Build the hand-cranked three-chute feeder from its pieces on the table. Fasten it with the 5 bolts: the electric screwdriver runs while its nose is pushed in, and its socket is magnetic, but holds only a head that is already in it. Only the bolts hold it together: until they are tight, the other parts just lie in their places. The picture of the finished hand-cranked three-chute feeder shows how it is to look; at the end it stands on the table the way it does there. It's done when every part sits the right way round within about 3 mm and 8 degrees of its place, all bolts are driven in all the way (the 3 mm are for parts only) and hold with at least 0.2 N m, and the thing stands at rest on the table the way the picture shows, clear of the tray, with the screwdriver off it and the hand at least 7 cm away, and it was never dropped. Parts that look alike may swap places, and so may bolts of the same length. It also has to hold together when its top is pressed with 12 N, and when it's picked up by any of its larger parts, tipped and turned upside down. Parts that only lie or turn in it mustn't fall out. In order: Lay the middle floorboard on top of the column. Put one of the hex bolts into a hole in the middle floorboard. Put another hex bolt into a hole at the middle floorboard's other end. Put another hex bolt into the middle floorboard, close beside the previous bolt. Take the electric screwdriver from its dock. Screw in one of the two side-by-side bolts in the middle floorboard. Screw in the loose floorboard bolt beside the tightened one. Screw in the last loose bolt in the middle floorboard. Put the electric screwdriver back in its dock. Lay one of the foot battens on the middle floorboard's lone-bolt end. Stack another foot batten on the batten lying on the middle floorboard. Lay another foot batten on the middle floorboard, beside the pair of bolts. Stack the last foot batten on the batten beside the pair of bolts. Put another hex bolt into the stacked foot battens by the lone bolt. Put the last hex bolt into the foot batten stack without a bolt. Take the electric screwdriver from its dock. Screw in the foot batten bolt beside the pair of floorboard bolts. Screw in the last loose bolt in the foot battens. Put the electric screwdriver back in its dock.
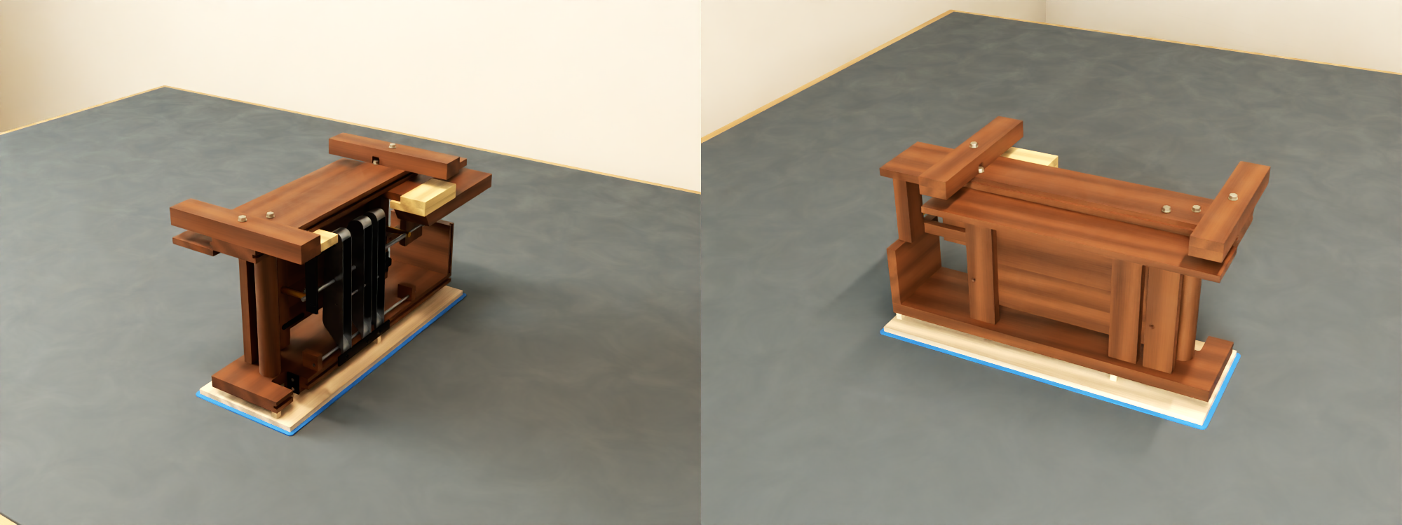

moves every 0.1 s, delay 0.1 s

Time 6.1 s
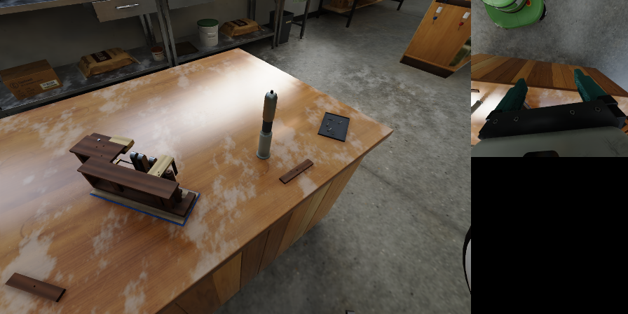C547 R493559213500600501442501418094e546537161 E445547

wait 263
R500499500
R500495500
R500489500
R500484500e501484500
R500480500e502477500
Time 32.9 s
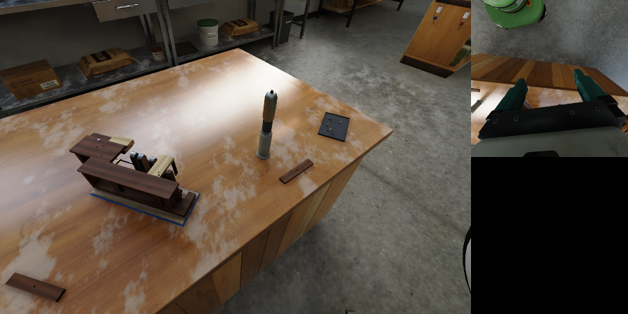C547 R493557213499600501442501418094e546536161 E445547

R501473501
R501471501e500472501
R501465502e501466501
R501462501e501461501
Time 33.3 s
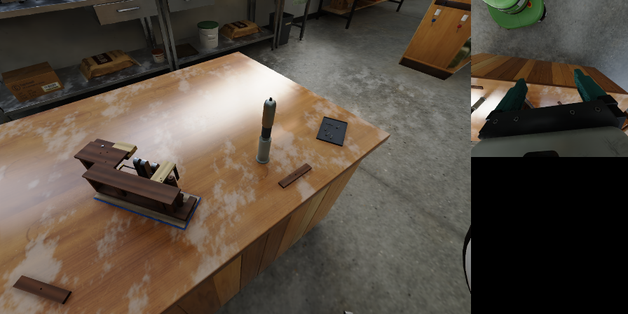C547 R493554213500600502442501418094e546532161 E445547

R500463501e500463501
R501461501e500461501
R501452502e499454501
R502449503e497453500
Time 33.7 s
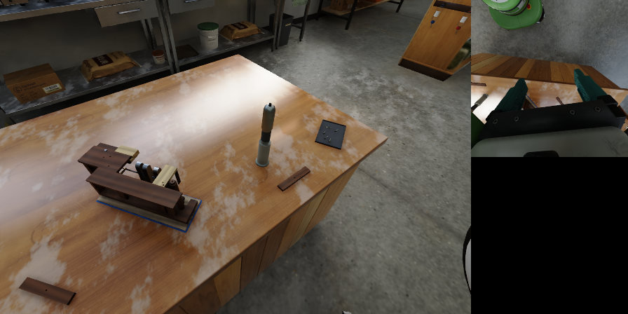C547 R493547212498600499442498418094e547524161 E445547

R500501500500500500500e500501500
R500502500
hold
hold
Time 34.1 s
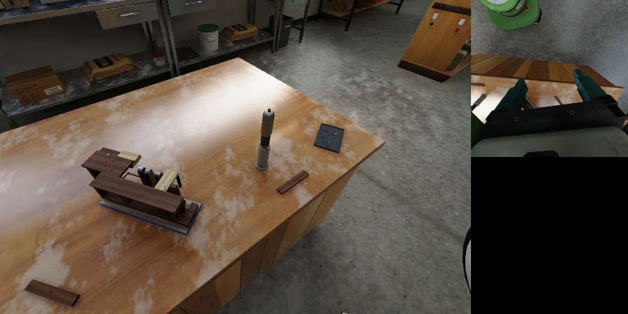C547 R493547212497600497442496419094e547523161 E445547

hold
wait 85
E504501
E522503
E552508
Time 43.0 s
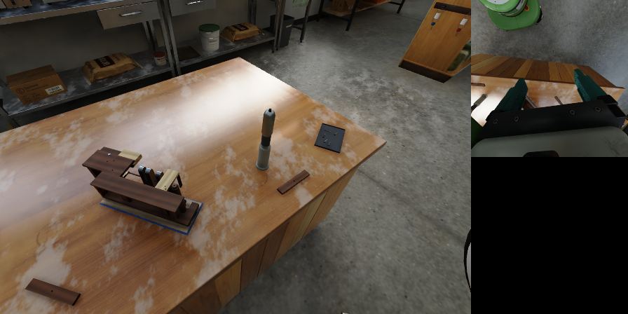C547 R493547212497600498441497419094e547523160 E446548

E586513
E613517
E627519
E625518
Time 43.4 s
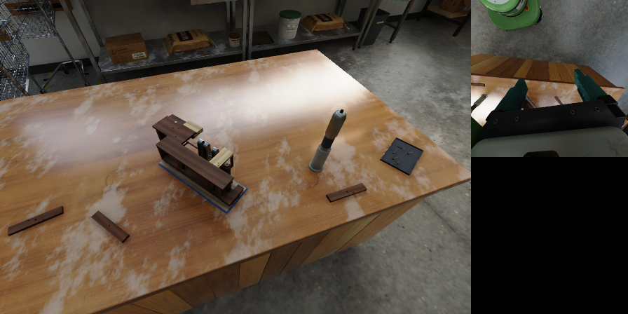C550 R487546216497600498419497441094e523522150 E464550

E609516
E579511
hold
hold
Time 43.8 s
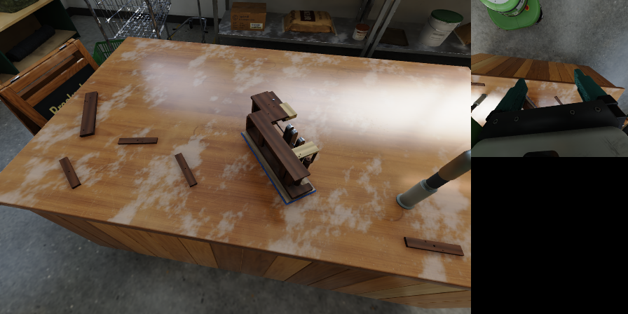C554 R481544225497600500401497487094e481521150 E493555

hold
R500500500500500500500 E486498
hold
hold
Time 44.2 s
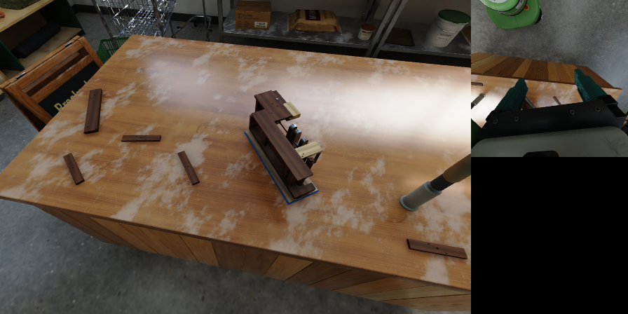C554 R481545224496600500401496484094e483521149 E492555

hold
hold
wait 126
R497501500e502498498
R492503499e504496496
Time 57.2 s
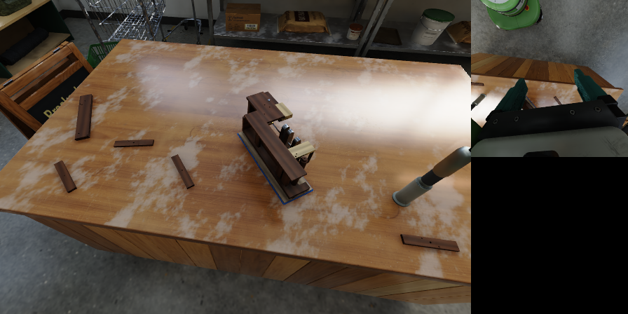C554 R482545224496600500402496482094e484521149 E491554

R483506498e508491493
R474511498500500499500e511485491
R468514497e511482492
R464514496501500499500e509480495
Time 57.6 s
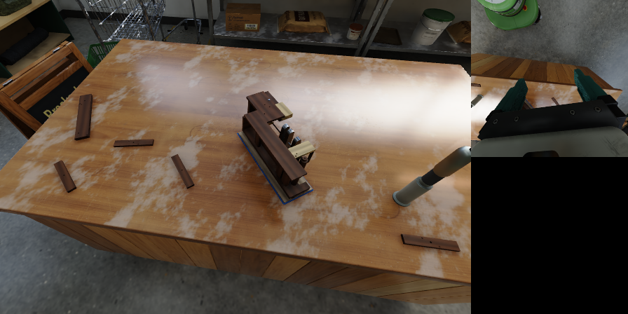C554 R476547223497600500402497482094e487517147 E491554

R463515497e505483499
R463516498
R463515498500500500500e492505507
R462515498
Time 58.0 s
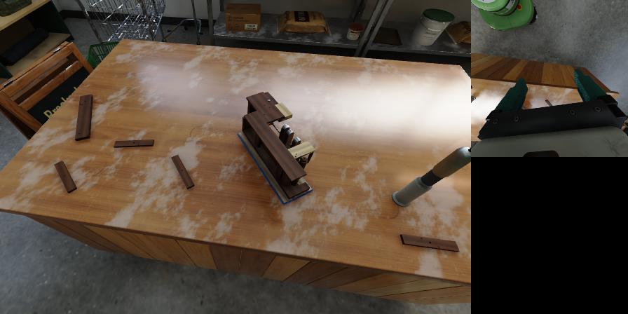C554 R459554222498600501402498482094e489512146 E491554

R462515498500500499500
R462515499
R464515499501500500500e489508511
R468514498501500500500
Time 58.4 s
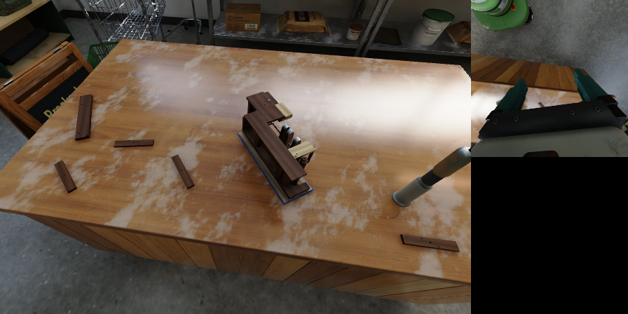C554 R443561221500600500402500482094e484516150 E491554

R476510497
R484507499
R492504500
hold
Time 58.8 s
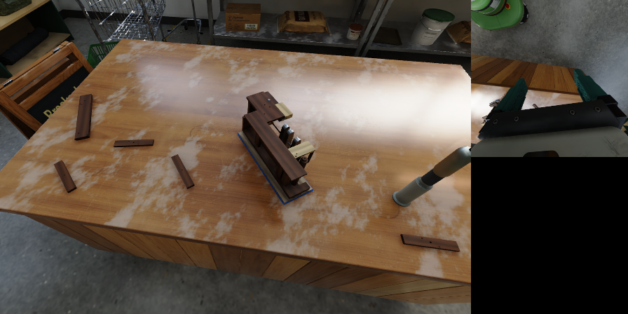C554 R433565220500600501402501482094e481518154 E491554

hold
hold
hold
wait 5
R500500500e500495500
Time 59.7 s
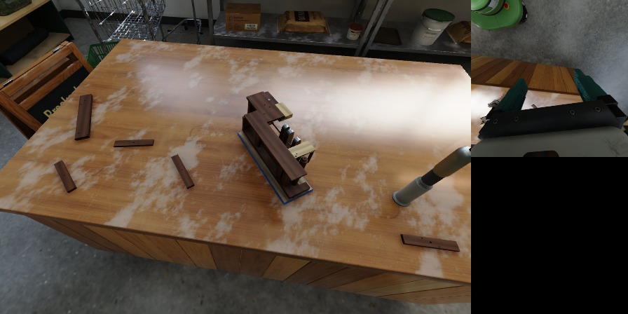C554 R431566220500600501402500482094e480519154 E491554

hold
Re500493499
hold
R500500500e500491499
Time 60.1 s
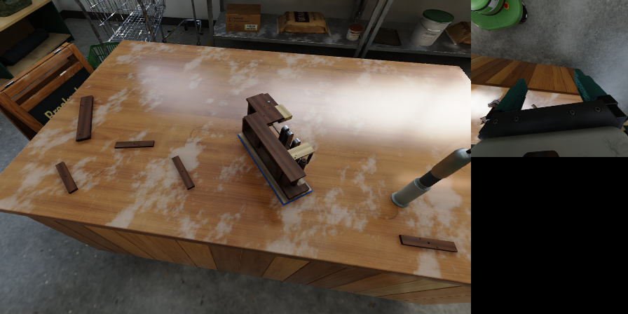C554 R431568220500600501402500482094e480519154 E491554

hold
Re500489499
Re500490499
Re500488499
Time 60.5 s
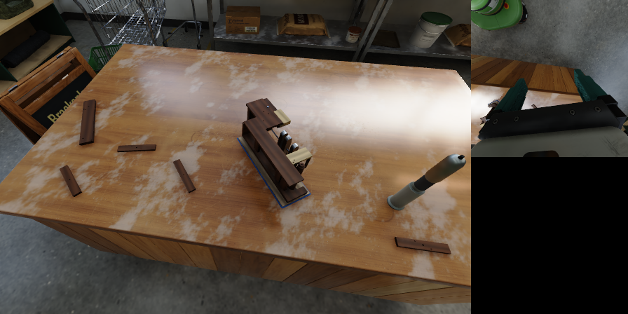C554 R431574220500600501402500482094e480521154 E491554

Re500491499
Re500491499
Re500491500
Re501491500
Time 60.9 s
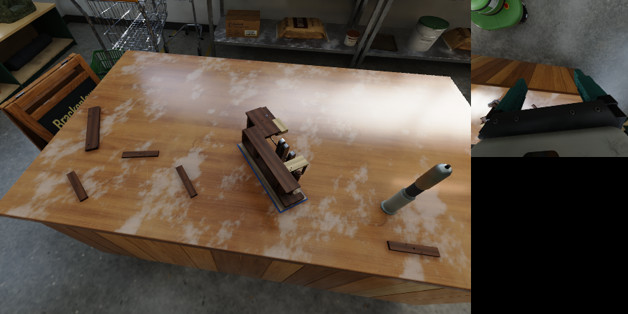C554 R431583220500600501402500482094e480526153 E491554

hold
Re501492500
hold
R501499500e500493501
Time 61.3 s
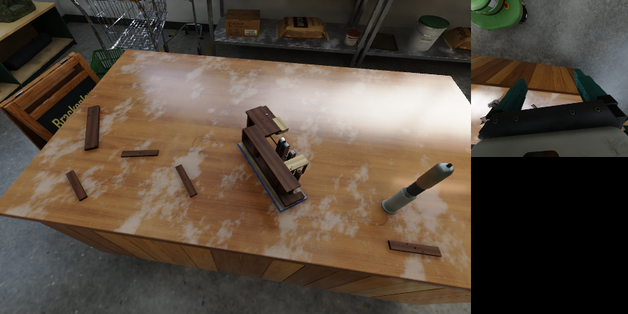C554 R431581220500600501402500482094e481521153 E491554

hold
hold
hold
hold
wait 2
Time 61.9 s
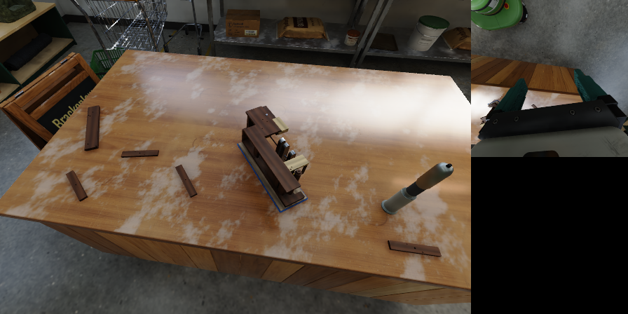C554 R431581220500600501402500482094e481519153 E491554

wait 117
E497501
E481510
E458522
E443531
E448528
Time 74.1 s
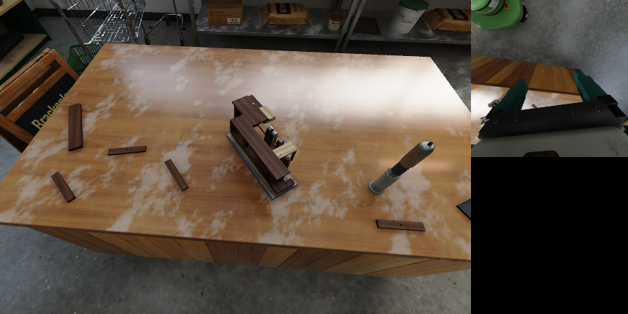C557 R433580214500600501404500472094e489518153 E484557

hold
hold
hold
hold
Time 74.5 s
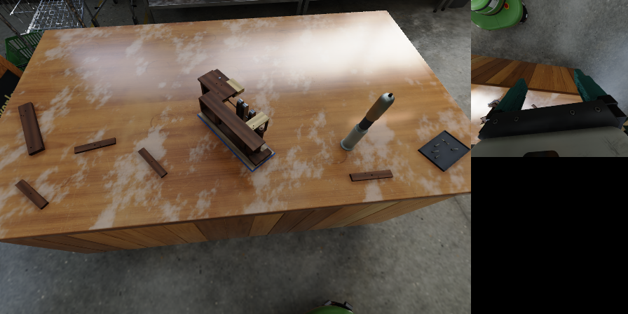C561 R437579205500600501409500458094e501517153 E476562

hold
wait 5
B502504499
B505511497
B509520494
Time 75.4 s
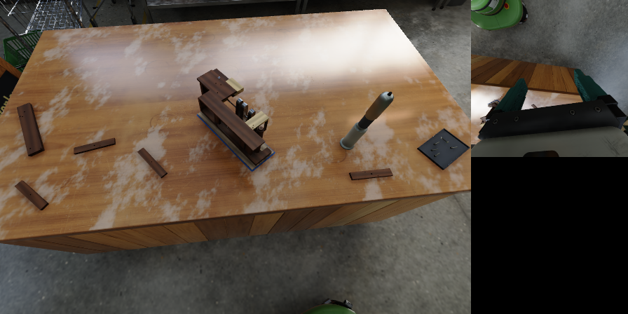C562 R437578205499600501409500458094e502517153 E476562

B513529492
B517537490
B520544488
B523550486
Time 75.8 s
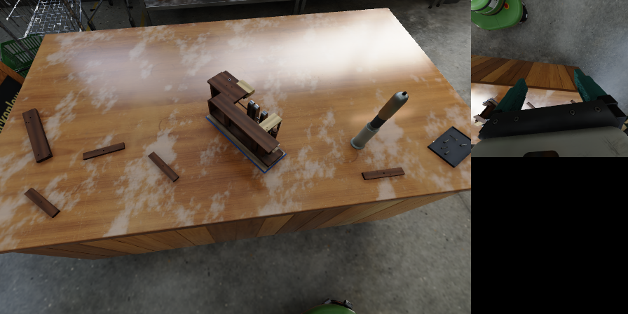C562 R437578205499600501409500458094e504517153 E476562

B525555485
B527558484
B528559483
B527559484
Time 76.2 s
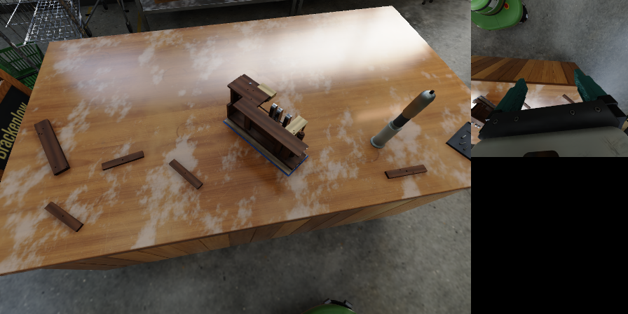C561 R437578205499600501409500458094e505517153 E476562

B526558484
B525555485
B523550486
B520544488
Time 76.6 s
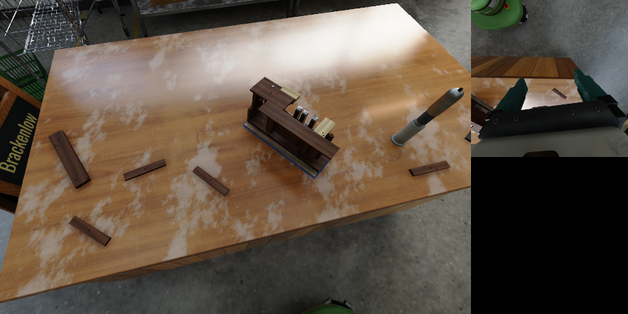C562 R437579205500600501409500458094e504517153 E476562

B517537490
B514529492
B509520495
B505511497
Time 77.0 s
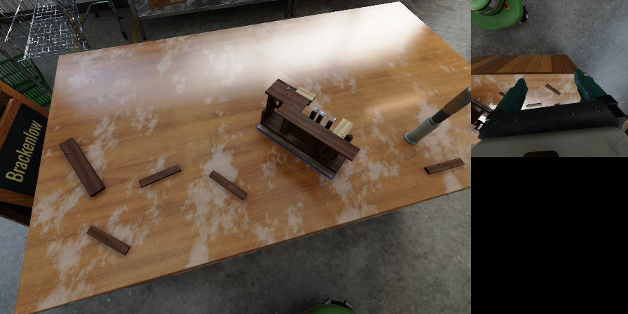C562 R437579205500600501409500458094e503517153 E476562

B502506498
B502508498
B504515496
B506522494
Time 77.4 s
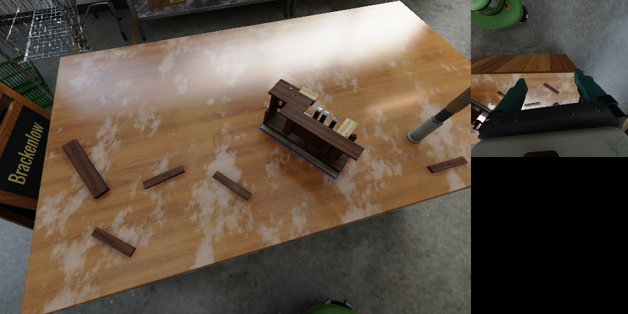C561 R437578205499600501409500458094e502517153 E476562

B508529493
B510536491
B512542489
B513547488
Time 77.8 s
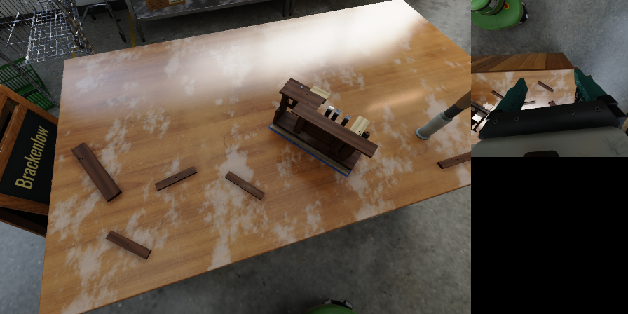C562 R437578205499600501409500458094e504517153 E476562

B514551487
B516554486
B516556486
B516557486
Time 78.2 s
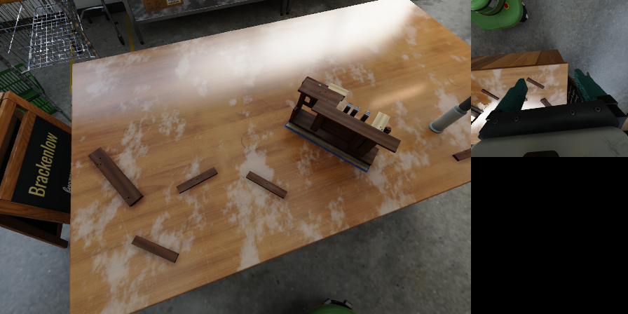C562 R437578205500600501409500458094e504517153 E476562

B516556486
B516554486
B515551487
B513546488
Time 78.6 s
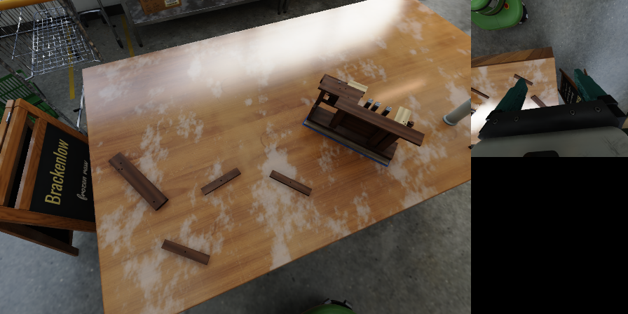C562 R437579205500600501409500458094e504517153 E476562

B512541489
B510535491
B508529493
B506521495
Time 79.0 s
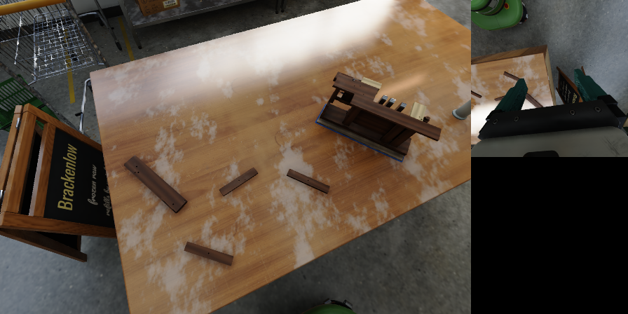C562 R437579205500600501409500458094e503517153 E476562

B503513497
R501499500
hold
hold
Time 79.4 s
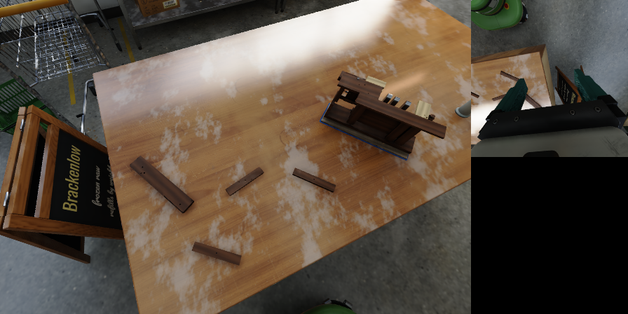C561 R437579205500600501409500458094e501517153 E476562

hold
hold
hold
hold
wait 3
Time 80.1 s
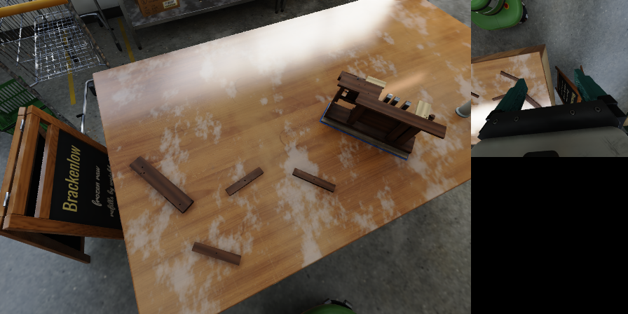C562 R436578205499600501409500458094e501517153 E476562

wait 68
R500497500
R500491500e500491500
R500483500e500482500
R500476500e500475500
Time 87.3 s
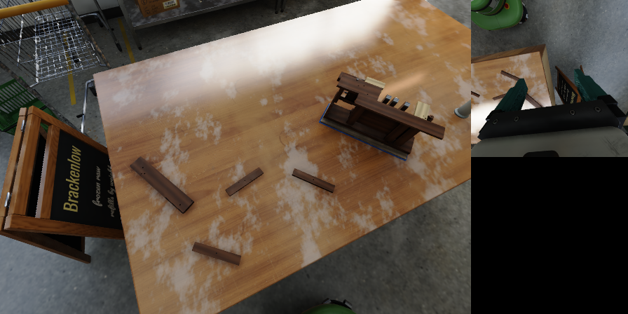C562 R436578205499600501409500458094e501518153 E476562

R500473500e500473500
R500470500e500470500
R501471500e500471499
R501475500e500475499
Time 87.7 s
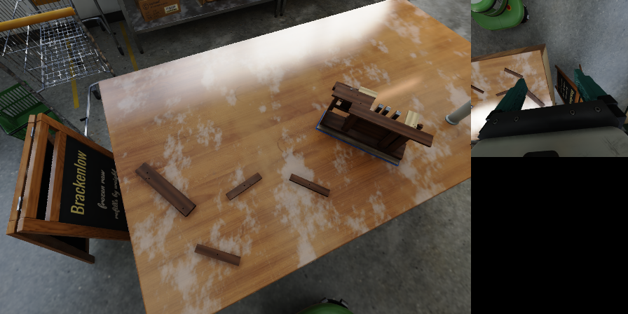C562 R436576205499600501409500458094e501516154 E476562

R500481500
R500489500e499489499
hold
hold
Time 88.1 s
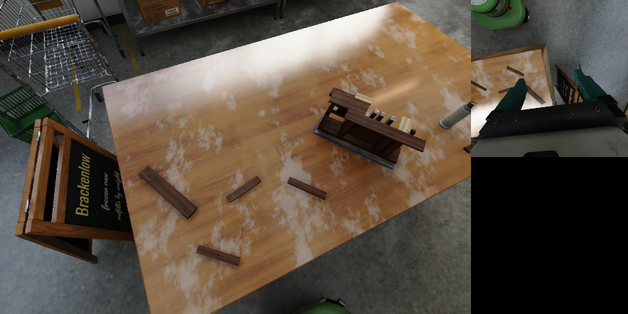C562 R437576205500600501409500458094e501514153 E476562

hold
hold
hold
hold
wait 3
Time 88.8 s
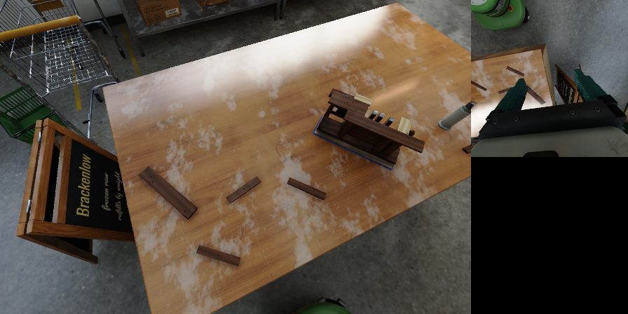C562 R437577205499600501409500458094e501515153 E476562

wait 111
R500500500
R499503501499501501500
R496509504498505502500
R492517508497509503500
R487526511495514504500
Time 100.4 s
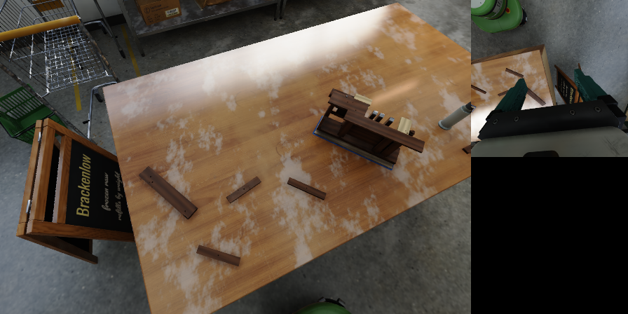C562 R435579206498600499407497462094e501516154 E476562

R484533516493518506500
R482540522492523507500
R481545528491528509500
R481550534490533510500e477528523
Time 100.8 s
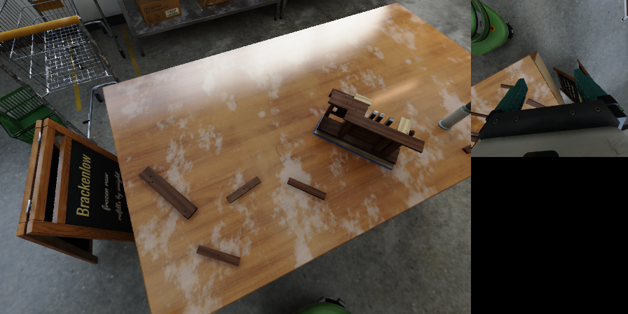C562 R428595214488599491401487491094e493522160 E476562

R482552542489537511500
R485553550488540511500e476532532
R489551557487544512500e477531536
R495552564487546513500e480532538
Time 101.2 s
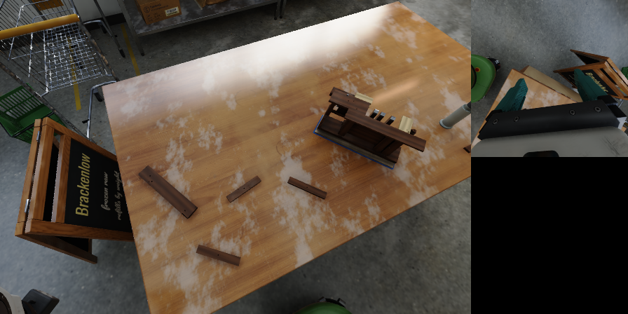C562 R421616233466593488415476547094e483534171 E476562

R503550570488547513500e483533539
R511545574488548513500e486532539
R520542575489548513500e489531539
R528538573490546513500e492529537
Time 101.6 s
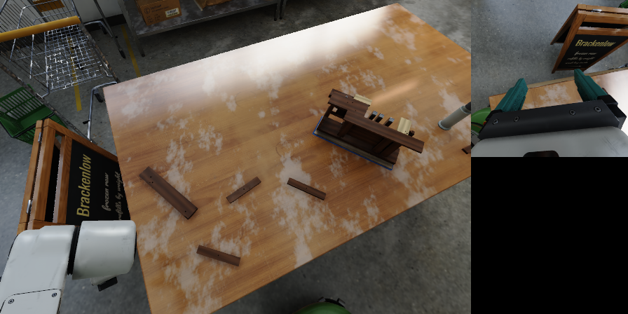C562 R423638262446584502471479593094e475548188 E476562

R534533569492543513500e496526535
R538529563493540512500e498524531
R538524555494535510500e500521528
R537520545496530509500
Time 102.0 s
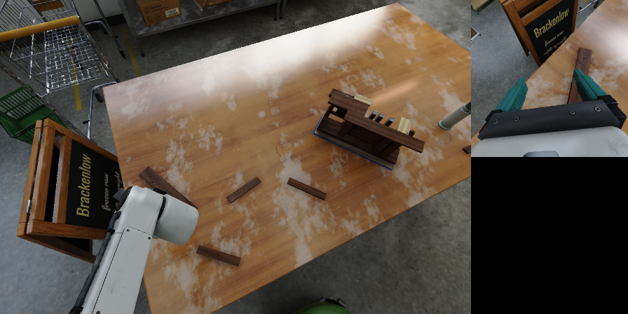C562 R438651290441575528533491594094e473558203 E476562

R532514535497524508500e502513518
R525510525498517505500
R515506515499510503500
R507502506
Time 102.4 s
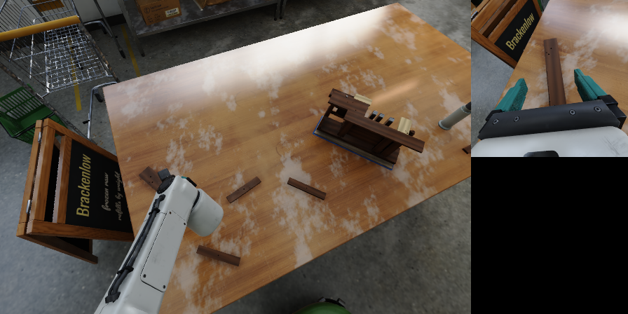C562 R450657304445571543561499579094e473564211 E476562

R502500501
hold
hold
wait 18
R500504500500501500468
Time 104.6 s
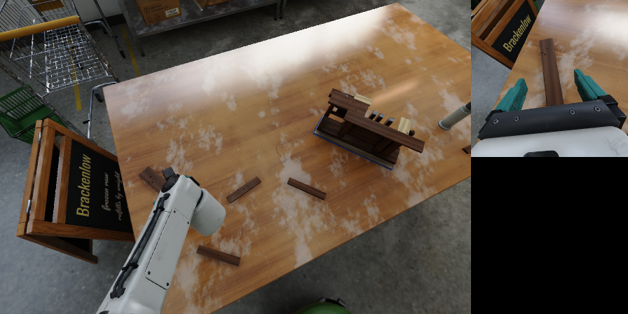C562 R451658304445571544562500578094e473565212 E476562

R499512501
R498519501500500500500
R497522500
R498518500
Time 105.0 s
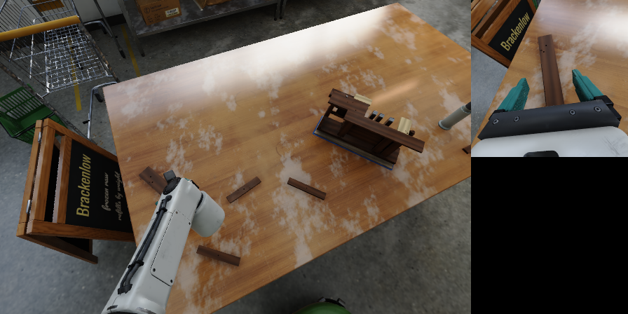C562 R450663305445571544563500578082e474568214 E476562

R499509500
hold
hold
hold
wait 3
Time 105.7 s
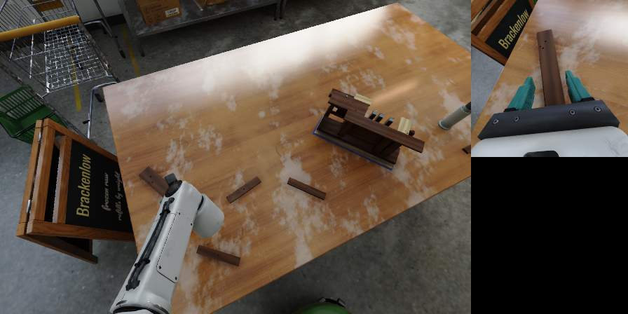C562 R449667305445571544563500578062e475570215 E476562

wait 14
R500501500
R500508501
R500516501e508514503
R501519501
R501518501
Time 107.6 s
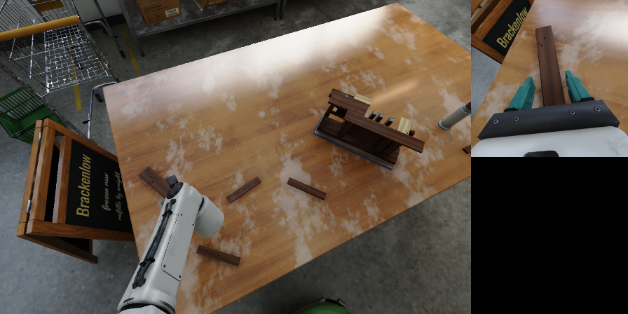C562 R449672305445571544563500578062e477573216 E476562

R501514501
R501509500
hold
R500501499
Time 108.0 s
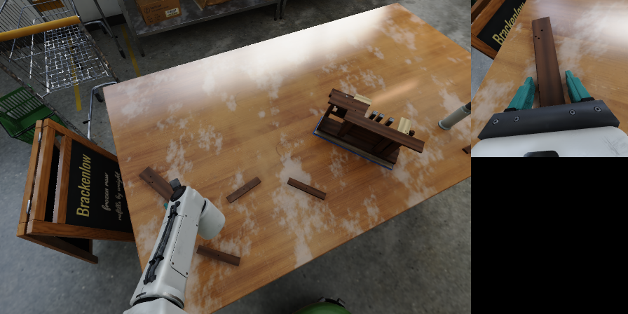C562 R450677305445571544563500578062e479577218 E476562

R500500499500500500460
R500500499500500500460
R500500500500499500460
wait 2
R501500501500501500460
